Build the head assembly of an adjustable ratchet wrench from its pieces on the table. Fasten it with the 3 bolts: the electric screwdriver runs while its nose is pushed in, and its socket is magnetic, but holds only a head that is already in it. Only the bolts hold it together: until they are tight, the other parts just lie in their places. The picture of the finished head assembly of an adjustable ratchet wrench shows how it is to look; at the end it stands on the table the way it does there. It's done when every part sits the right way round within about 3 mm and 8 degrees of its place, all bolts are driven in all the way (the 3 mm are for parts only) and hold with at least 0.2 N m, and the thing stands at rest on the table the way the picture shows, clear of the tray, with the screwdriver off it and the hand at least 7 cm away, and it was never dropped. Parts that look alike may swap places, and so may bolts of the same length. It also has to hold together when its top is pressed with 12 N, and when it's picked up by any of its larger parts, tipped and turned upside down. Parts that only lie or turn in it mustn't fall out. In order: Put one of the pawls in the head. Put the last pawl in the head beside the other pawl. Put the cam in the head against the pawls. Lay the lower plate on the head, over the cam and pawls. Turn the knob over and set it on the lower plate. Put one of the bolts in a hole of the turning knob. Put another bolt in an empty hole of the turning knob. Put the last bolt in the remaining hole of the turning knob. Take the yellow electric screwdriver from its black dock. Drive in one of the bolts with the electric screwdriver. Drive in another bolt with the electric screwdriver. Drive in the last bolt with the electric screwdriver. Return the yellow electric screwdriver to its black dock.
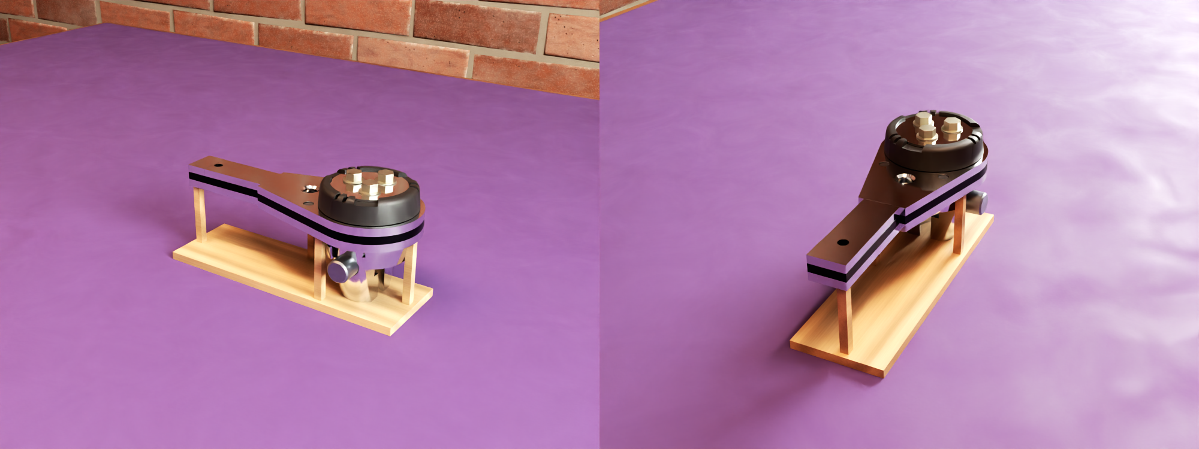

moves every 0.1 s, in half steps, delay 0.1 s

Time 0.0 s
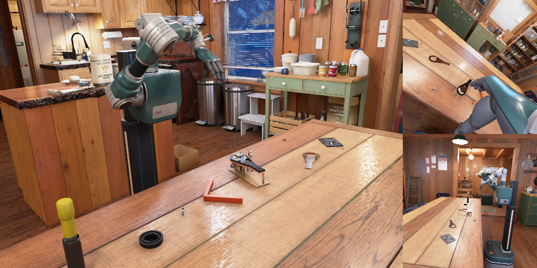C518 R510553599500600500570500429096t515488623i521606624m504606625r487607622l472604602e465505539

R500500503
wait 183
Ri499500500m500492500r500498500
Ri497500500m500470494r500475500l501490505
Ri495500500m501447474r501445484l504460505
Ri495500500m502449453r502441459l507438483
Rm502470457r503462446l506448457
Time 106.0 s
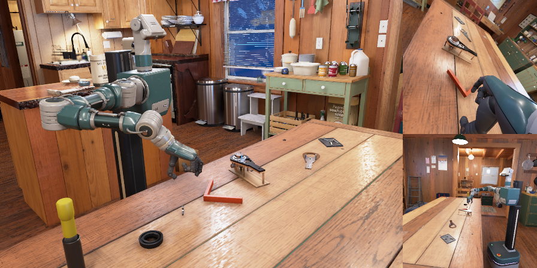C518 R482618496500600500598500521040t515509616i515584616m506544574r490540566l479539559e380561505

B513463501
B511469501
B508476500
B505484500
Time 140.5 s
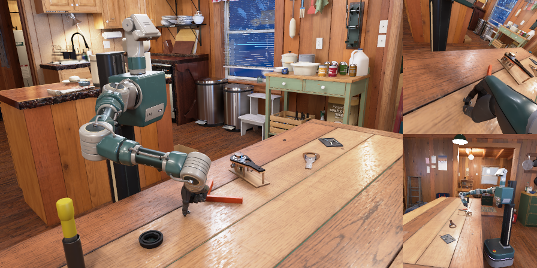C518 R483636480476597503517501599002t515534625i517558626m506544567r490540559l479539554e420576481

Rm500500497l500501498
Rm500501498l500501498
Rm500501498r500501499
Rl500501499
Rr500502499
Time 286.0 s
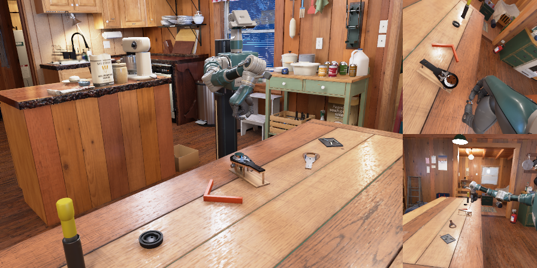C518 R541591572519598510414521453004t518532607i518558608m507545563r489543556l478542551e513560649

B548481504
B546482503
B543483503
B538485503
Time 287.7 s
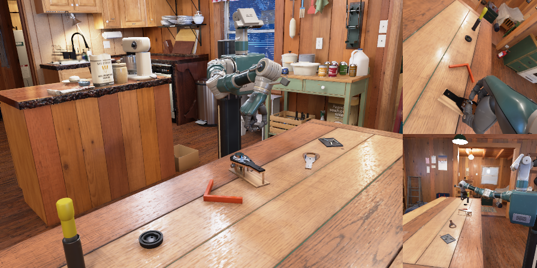C518 R548591537519598510415521452004t518532607i518558608m507545563r489543556l478542551e518560614

hold
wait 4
R500504506
R497514508
R493532513
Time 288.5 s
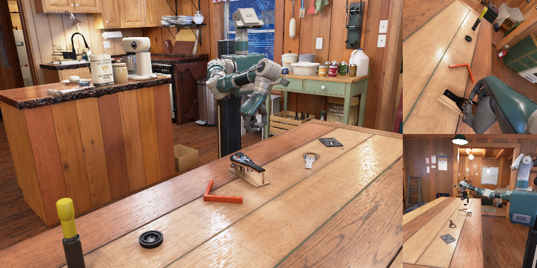C518 R547593538519598510415521452004t518532607i518558608m507545563r489543556l478542551e517561614

R488550517
R485568522t499506496
R484580526
R485578525
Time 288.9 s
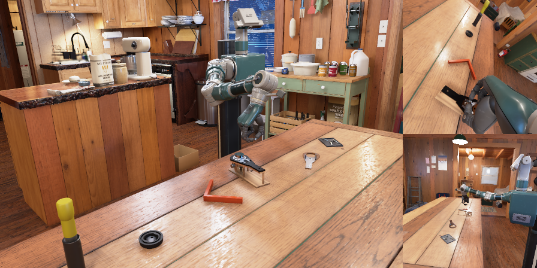C518 R544607542518598510415521452004t518532607i518559608m507545563r489543556l478542551e509572616

R485570519
R488552517
R493534513
R498516507
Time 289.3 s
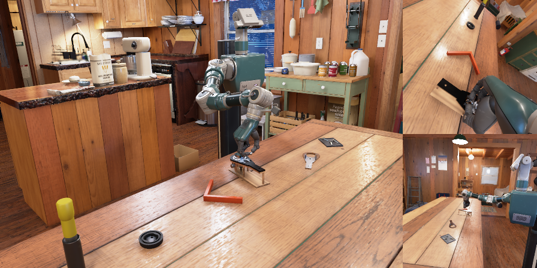C518 R542619545519598510415521452004t517532607i518559608m507545563r489543556l478542551e505579618

hold
hold
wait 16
Rt501506497
hold
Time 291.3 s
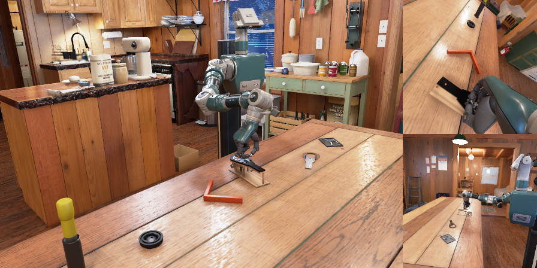C518 R542619545519598510415521452004t517532607i518559608m507545563r489543556l478542551e505580619

hold
Rt500506496i501493497
hold
hold
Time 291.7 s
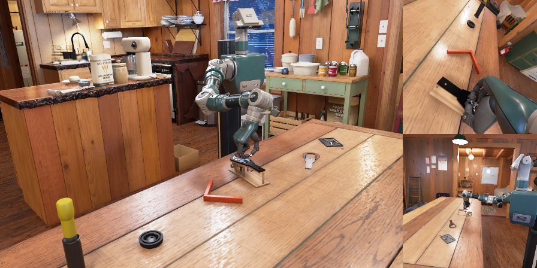C518 R542619545519598510415521452004t518532607i518558608m507545563r489543556l478542551e505580619

hold
hold
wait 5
Ri502493496
hold
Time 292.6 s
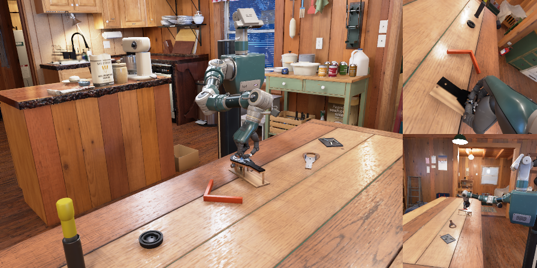C518 R542619545519598510415521452004t518533607i518559609m507545563r489543556l478542551e505580619

hold
Rt500505497
hold
hold
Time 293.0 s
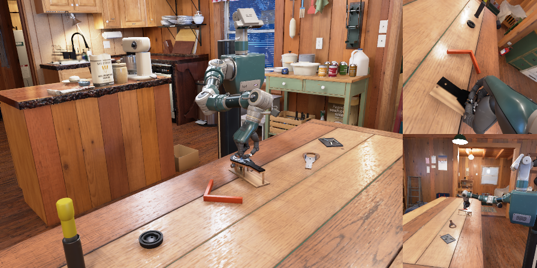C518 R542619545519598510415521452004t518533607i519559609m507545563r489543556l478542551e505580619

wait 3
R498500504
R496504507499500499500
R493506507496500498500
R491506505496502498500
R490508504496502498500e486500502
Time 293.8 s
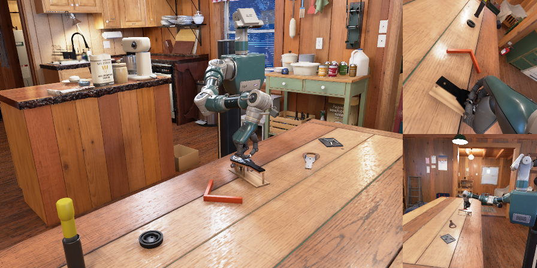C518 R541621545519598508415521452004t518533607i519559609m507545563r489543556l478542551e502581620

R493508504t501505497
R493504504499502499500
hold
hold
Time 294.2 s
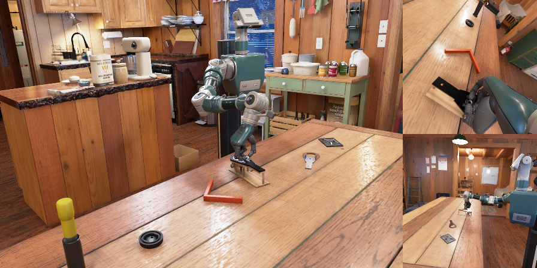C518 R539622545520598507415521453004t518533607i519559609m507545563r489543556l478542551e500581620

hold
hold
hold
Ri500492495
hold
